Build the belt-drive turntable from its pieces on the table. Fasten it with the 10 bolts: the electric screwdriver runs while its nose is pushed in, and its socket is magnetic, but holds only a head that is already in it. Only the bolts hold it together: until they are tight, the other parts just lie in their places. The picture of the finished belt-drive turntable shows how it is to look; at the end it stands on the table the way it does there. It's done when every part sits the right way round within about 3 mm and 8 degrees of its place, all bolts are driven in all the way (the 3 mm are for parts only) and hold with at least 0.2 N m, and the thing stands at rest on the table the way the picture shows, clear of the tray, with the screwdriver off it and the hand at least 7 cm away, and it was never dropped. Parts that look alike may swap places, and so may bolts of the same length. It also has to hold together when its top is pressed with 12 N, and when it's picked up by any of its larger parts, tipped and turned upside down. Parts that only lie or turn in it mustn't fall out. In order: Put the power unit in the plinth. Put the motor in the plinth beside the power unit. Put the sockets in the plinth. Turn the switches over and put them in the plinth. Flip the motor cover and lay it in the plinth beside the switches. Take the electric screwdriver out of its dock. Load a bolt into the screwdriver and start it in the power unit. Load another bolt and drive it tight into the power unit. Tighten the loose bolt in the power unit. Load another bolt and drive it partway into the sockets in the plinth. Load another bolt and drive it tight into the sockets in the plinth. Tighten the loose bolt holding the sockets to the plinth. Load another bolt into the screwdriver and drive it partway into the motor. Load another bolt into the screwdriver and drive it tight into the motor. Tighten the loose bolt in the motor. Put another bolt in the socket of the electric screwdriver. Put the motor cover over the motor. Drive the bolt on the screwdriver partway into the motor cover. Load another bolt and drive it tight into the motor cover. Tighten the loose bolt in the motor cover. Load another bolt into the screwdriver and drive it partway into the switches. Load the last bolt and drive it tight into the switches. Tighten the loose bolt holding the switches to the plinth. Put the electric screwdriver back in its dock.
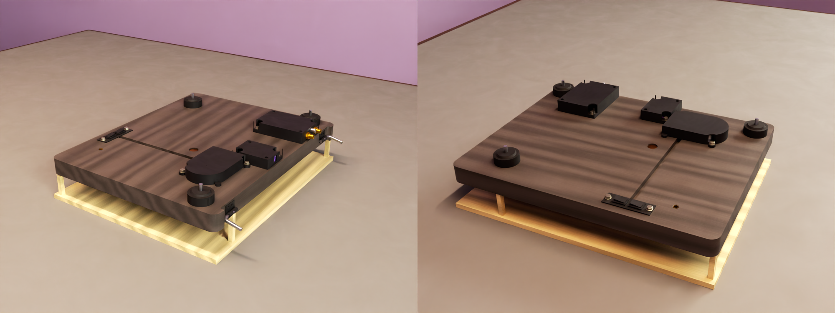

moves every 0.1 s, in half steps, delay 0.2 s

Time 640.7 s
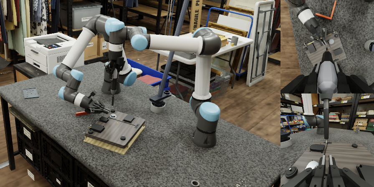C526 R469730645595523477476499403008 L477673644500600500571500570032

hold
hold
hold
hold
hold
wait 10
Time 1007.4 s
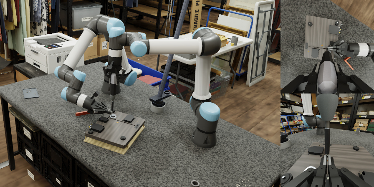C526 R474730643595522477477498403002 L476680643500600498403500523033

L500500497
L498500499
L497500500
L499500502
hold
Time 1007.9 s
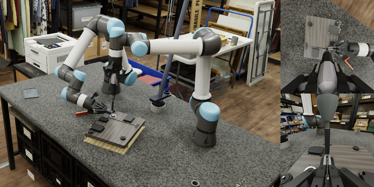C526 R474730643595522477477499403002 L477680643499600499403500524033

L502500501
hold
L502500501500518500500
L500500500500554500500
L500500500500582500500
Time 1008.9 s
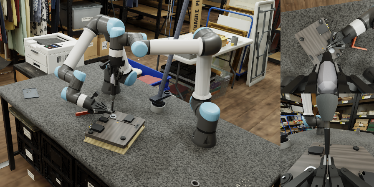C526 R474730643595523477477498403002 L477680643499600499445501583033

L500502500502594501500
L499502502502584501500
L500502500502548501500
L500500500502490501500
L498500499502448501500
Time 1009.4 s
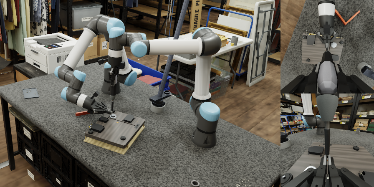C526 R474730643595523477477498403002 L477681643500600499531501595033

L497500500502434501500
L499500502502434501500
L500500500502444501500
L500500500502460501500
L500500500502482501500
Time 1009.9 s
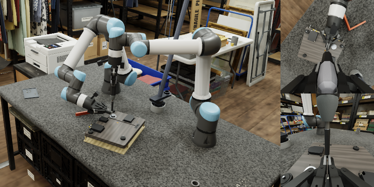C526 R474730643595522477477498403002 L476681643500600499493501600033

hold
hold
hold
hold
hold
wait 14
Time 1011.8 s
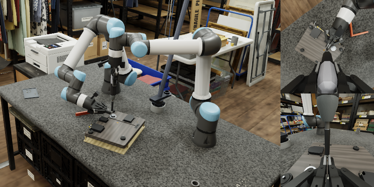C526 R474730643595522477477498403002 L476681643500600499475501597033

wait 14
L499496502
L500494500500504500500
L502494501502514501500
L502494501502530501500
L500496500500546500500
L500498500500548500500
L501500498500528500500
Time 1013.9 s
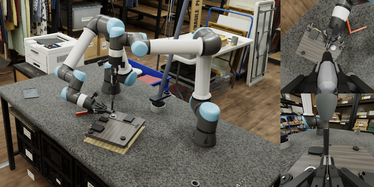C526 R474729643595522477477498403002 L477680643499600500487500599033

hold
L503500500
L503500500
L500500497
L497500497
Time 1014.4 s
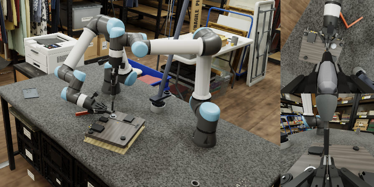C526 R474729643595522477477498403002 L477680643499600500510500600033

L496500502
hold
L502500504
hold
L503500500
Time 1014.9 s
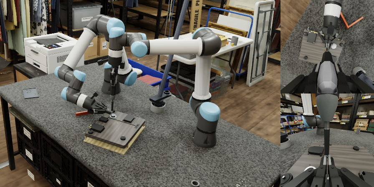C526 R474730643595522477477498403002 L476680643500600500510500600033

L501500496
hold
L498500499
hold
L499500502
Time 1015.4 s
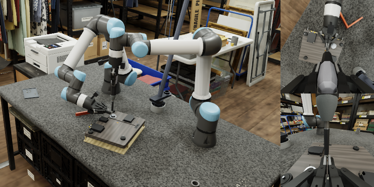C526 R474730643595522477477498403002 L477680642499600500510500600033

L502500501
L502498501
hold
L500500500500514500500
L500500500500550500500
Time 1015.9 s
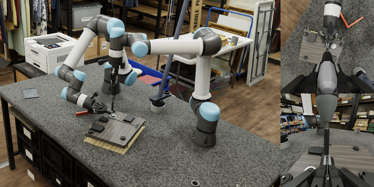C526 R474729643595522477477498403002 L477680643499600500510500600033

L498500499500582500500
L497500500500594500500
L497500500500596500500
L500502500500600500500
L500502500500596500500
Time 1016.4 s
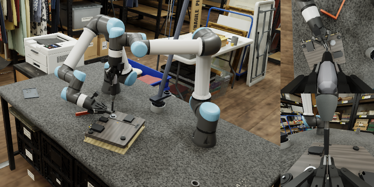C526 R474730643595522477477498403002 L477680643500600500566500575033

L500502500500578500500
L498502499502546501500
L500502497500492503500
L500502500499450502500
L500502500500434500500
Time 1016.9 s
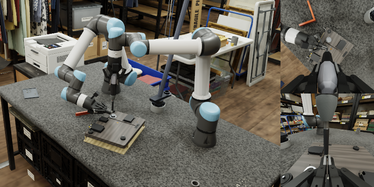C526 R474730643595523477477499403002 L477681642501600501598499519033

L500502500500434500500
L502502501500442500500
L502500501500458500500
L500500500500480500500
hold
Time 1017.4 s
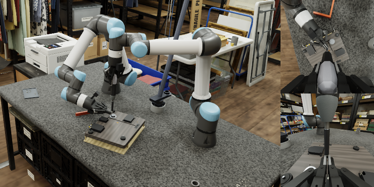C526 R474730643595523477477499403002 L477681642500600500575500566033

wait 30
L500500500
L502496501
L502492501
L502486501
L500484500500490500500
